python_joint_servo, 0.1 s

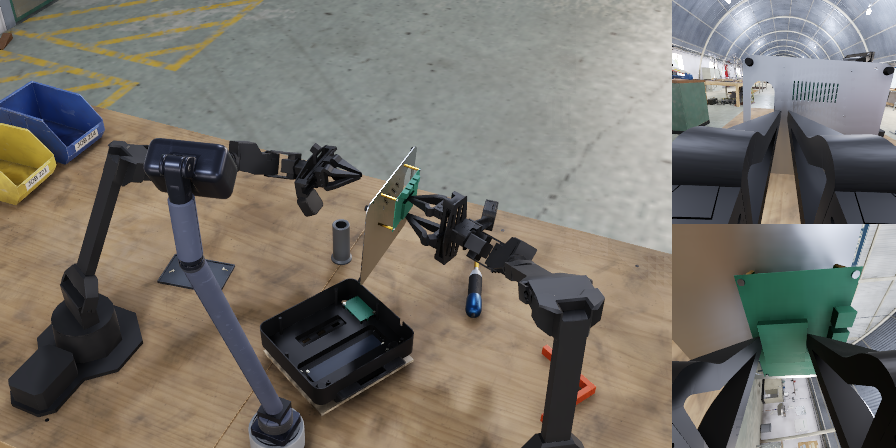R joints 32 7 115 125 52 -44, 416 -89 275, 30 95 6, 0 -6 100, 39. L joints 27 27 87 108 68 61, 471 53 271, 0 -99 12, -100 0 0, 6. Camera -810 -521 1282, 70 34 -63, 42 -91 -2
right.servo_j([0.562, 0.117, 2.004, 2.175, 0.911, -0.775])
right.gripper.move(0.039)
left.servo_j([0.480, 0.475, 1.512, 1.892, 1.195, 1.063])
left.gripper.move(0.006)

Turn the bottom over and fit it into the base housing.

right.servo_j([0.648, 0.179, 2.005, 2.377, 1.024, -0.901])
right.gripper.move(0.029)
left.servo_j([0.485, 0.478, 1.508, 1.894, 1.189, 1.063])
